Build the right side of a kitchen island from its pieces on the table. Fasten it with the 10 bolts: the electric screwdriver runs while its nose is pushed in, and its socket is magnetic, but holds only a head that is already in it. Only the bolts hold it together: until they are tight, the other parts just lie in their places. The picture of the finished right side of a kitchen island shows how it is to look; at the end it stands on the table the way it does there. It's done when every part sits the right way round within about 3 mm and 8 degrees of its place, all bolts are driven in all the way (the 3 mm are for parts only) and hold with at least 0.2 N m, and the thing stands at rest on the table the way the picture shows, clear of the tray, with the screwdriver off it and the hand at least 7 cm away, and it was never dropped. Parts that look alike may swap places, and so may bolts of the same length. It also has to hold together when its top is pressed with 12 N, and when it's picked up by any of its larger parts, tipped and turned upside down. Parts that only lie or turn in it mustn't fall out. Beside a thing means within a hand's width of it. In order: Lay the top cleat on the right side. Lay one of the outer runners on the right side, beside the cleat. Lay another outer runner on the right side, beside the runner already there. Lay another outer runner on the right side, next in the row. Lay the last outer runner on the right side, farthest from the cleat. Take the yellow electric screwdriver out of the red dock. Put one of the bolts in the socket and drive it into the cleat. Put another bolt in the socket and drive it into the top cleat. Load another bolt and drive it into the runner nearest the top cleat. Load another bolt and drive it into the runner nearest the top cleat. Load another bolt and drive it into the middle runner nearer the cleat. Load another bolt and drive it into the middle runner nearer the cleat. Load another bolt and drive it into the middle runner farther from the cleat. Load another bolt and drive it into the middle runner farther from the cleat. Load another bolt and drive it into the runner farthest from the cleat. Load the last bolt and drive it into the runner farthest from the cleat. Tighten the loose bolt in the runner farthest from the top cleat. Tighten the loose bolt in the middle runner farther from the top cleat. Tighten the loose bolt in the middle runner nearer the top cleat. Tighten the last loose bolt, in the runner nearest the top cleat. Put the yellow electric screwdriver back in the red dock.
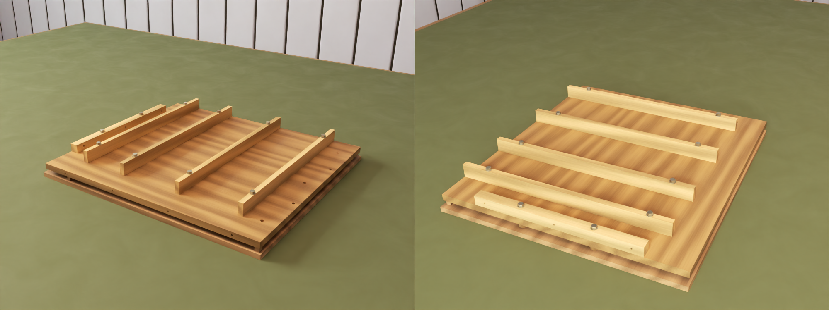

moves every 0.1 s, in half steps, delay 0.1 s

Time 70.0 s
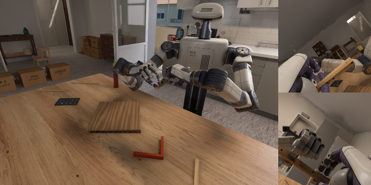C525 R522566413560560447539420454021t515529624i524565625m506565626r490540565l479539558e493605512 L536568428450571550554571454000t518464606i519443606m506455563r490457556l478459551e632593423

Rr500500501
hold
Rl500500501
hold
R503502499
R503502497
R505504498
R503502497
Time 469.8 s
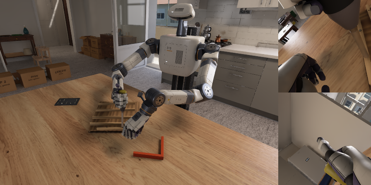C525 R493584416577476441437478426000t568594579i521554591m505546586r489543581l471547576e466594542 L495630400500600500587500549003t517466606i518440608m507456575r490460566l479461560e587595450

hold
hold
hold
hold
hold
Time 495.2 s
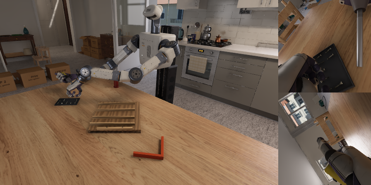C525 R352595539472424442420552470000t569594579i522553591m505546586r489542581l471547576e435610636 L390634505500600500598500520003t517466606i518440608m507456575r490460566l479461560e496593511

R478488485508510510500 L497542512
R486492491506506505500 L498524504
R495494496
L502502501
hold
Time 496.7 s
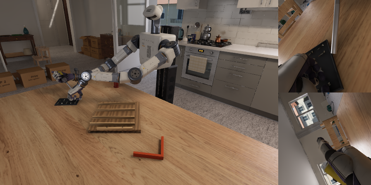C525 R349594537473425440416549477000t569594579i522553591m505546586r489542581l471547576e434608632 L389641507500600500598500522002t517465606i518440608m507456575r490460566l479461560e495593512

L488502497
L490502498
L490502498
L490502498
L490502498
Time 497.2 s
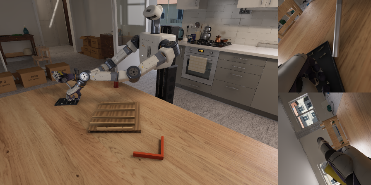C525 R349594537473425440416549477000t569594579i522553591m505546586r489542581l471547576e434608632 L386641506500600500598500522002t518466607i518440607m507456575r490460566l479461560e492590514

Lt499500500
hold
Lt500497498i501503499m500500498r500500498l500500499
Lt501495497i501505498m500500497r500500497l500500497
Lt501494497i501506498m500500497r500500497l501500497
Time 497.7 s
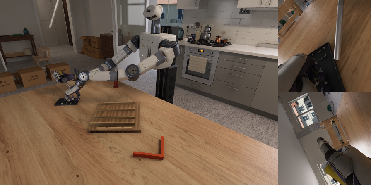C525 R349594537473425440416549477000t569594579i522553591m505546586r489542581l471547576e434608632 L385641506500600500598500522000t518464606i519442607m507456573r490460566l479461559e491589515

L500502500m500500497r500500497
L500502500m500500497r500500497l501499497
L502502501t500498500i500502500m500500497r500500497
Li500501500m500500497r500500497l500500498
L502504501t500500501i500501501m500500497r500500497l500500498
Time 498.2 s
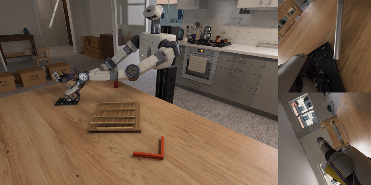C525 R349594537473425440416549477000t569594579i522553591m505546586r489542581l471547576e434608632 L385641506500600500598500522000t518460604i519446606m507456569r490460561l479460555e491589515

Li500500501m500500497r500499498
Lm500500499
Li500500499m500500501r500500501l500500501
Li500499500m500500502
Lt500500499
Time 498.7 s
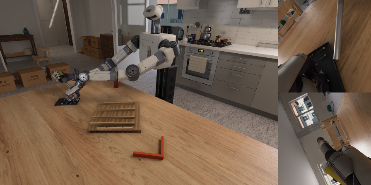C525 R349594537473425440416549477000t569594579i522553591m505546586r489542581l471547576e434608632 L385641506500600500598500522000t518460605i519446606m507456567r491460559l479460554e491589515

L500502500t499501501i499499502m499500507r500500506l500501506
Lt500498500i500501501m500500505r500500504l500501504
Lt500496499i500503500m500499500r499499500l500499500
L501504498t500497499i500502500m500500497r500500497l501499497
Lt500497499m500500497r500500497
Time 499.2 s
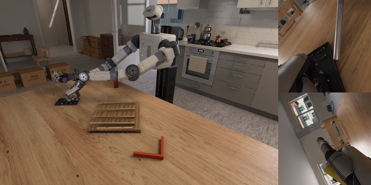C525 R349594537473425440416549477000t569594579i522553591m505546586r489542581l471547576e434608632 L385641506500600500598500522000t518460605i519446606m507456570r490459562l478460557e491589515

Li500503500m500500497r500500497l500499498
Li500502500m500500497l500500498
Lt500498499r500499498l500499498
Lm500500499
Lr500499500l501500500e498524539
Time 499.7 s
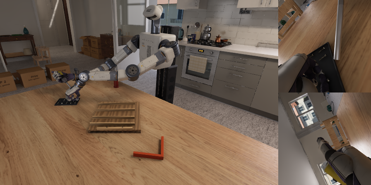C525 R349594537473425440416549477000t569594579i522553591m505546586r489542581l471547576e434608632 L385641506500600500598500522000t518460605i519447606m507456566r490459559l479459553e491589515

Ll500500501
Lt500497499m500500501
hold
Lr500500501
L502504501
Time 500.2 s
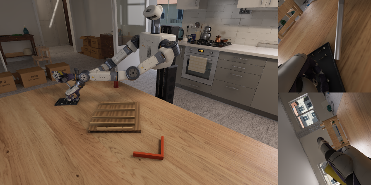C525 R349594537473425440416549477000t569594579i522553591m505546586r489542581l471547576e434608632 L385641506500600500598500522000t518460606i519446607m507456567r490458559l478459554e491592520

L502498501
L502490501500498500500
L502484501504496500500e504494486
L503480503511492501500t500497499i501503498
L504482506524484500500i501504498m500500499r499500499e500484480
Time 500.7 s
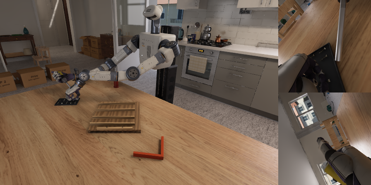C525 R348594537473425440416549477000t569594579i522553591m505546586r489542581l471547576e434608632 L386639506500600503597499525000t518459606i519446607m507456567r490459560l478459554e491591518

L504488511536478499500t500496498i501505497m500499498r499499498l500500499e503486479
L507492510543472498500t500495498l500500498e505486474
L509494513547470498500i501506497m500499498r500499498l500499498e510494474
L511492514549468499500m500500498r500499498e513498471
L511492514549468499500m500500498l500499499e516502470
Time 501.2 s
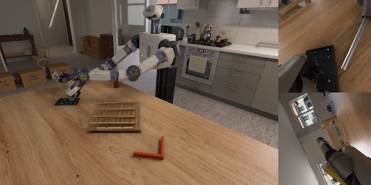C525 R348594537473425440416549477000t569594579i522553591m505546586r489542581l471547576e434608632 L387637510496593536589487543000t518459606i519446608m507455564r490457557l478458552e493589512

L511494514547470498500
L509494515547470498500r500500499
L509496515547470498500e518522489
L508496517545470499500
L499492517534478498500i501506496
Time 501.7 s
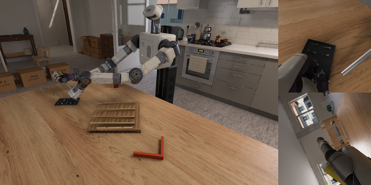C525 R348594537473425440416549477000t569594579i522553591m505546586r489542581l471547576e434608632 L389635515484573567576466555000t518459606i519447608m507455563r490457556l478458551e498594509

L492488518522486499500
L485486517512494499500
L490490511
L492492507e495486497
L496496505
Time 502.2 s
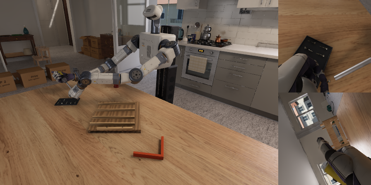C525 R348594537473425440416549477000t569594579i522553591m505546586r489542581l471547576e434608632 L386632519480565573572459556000t518459606i519447608m507455563r490457556l478458551e496593510

L497496501
hold
hold
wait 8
L499498502t501492495i502509493
L498496504t502489494i503512491
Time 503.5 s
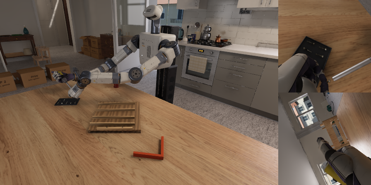C525 R348594537473425440416549477000t569594579i522553591m505546586r489542581l471547576e434608632 L386632519480566573572459556000t518459606i519447608m507455563r490457556l478458551e496592510

L497494505
L497494505t502488494i503513491e499492497
L495494506
L494496504e495486496
L492496507
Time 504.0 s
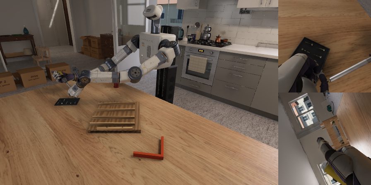C525 R348594537473425440416549477000t569594579i522553591m505546586r489542581l471547576e434608632 L385631520480566573572459556000t518459606i519446608m507455563r490457556l478458551e495590510

L489492510e493484501
L487490514
L487490514e489480506
L489492515i503513490
L490492513
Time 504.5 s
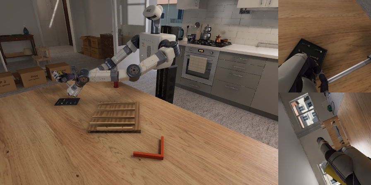C525 R348593538474425439415548477000t569594579i522553591m505546586r489542581l471547576e433608633 L383630521480566573572459556000t517459606i519446608m507455563r490457556l478458551e493586510

L492492512
Le497492501
R505504494497502497500
L495494506
hold
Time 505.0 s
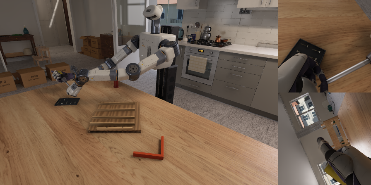C525 R348593538474425439415548477000t569594579i522553591m505546586r489542581l471547576e433608633 L382630522480566573572459557000t517458606i519446608m507455563r490457556l478458551e492585510

R505502494 L497494507
hold
hold
Lt503489494
R505504494
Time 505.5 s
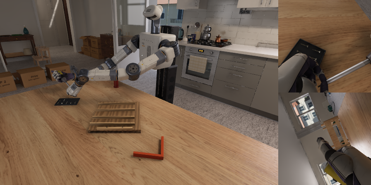C525 R348593538474425439415548477000t569594579i522553591m505546586r489542581l471547576e433608633 L382630522480566573572459556000t517458606i519446608m507455563r490457556l478458551e492585510

L496494509
L493492510
L490490511
Le494488504
hold
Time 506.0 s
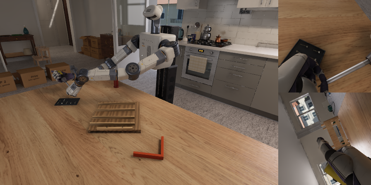C525 R348593538474425439415548477000t569594579i522553591m505546586r489542581l471547576e433608633 L381630522480566573571459557000t517458606i519446608m507455563r490457556l478458551e491584511

hold
L496492509501500503500
hold
R508504493
Li503513489
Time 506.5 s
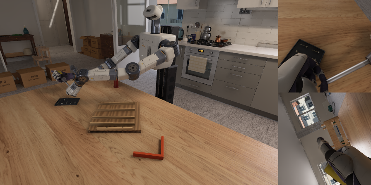C525 R348593538474425439415548477000t569594579i522553591m505546586r489542581l471547576e433608633 L381630523480566573571459557000t517458606i519446608m507455563r490457556l478458551e492585510

hold
hold
Lt503490495
hold
L497494507
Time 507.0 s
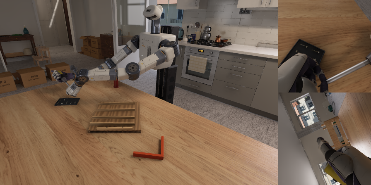C525 R348593538474425439415548478000t569594579i522553591m505546586r489542581l471547576e433608633 L381630523480566573572459557000t517458606i519446608m507455563r490457556l478458551e492585510

L501496503
L508498497
L510500493
L510500493
L508500493
